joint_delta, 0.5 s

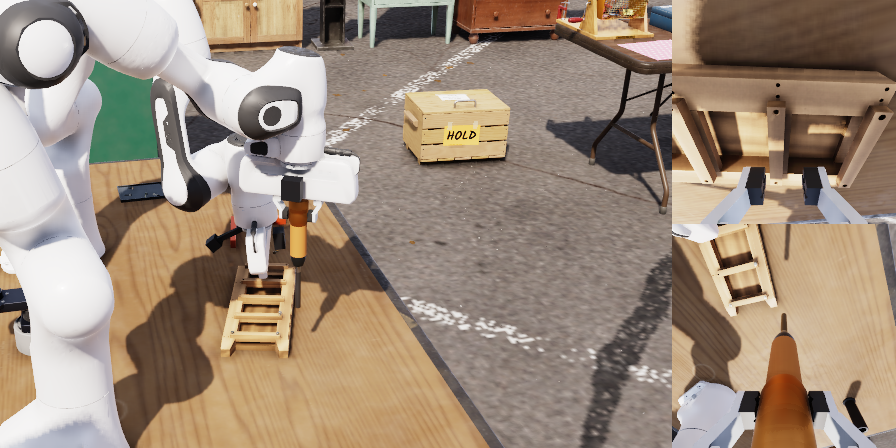R joints 11 -18 14 143 6 54 -39, 450 -169 296, 0 1 -100, 87 -49 0, 34. L joints 33 19 2 146 -14 9 33, 439 84 59, 11 -4 -99, 25 97 -1, 26. Camera 111 -1511 940, 26 86 -43, 96 -28 2

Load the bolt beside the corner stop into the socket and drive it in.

R500499500499500502500466 L434448487515605559573484
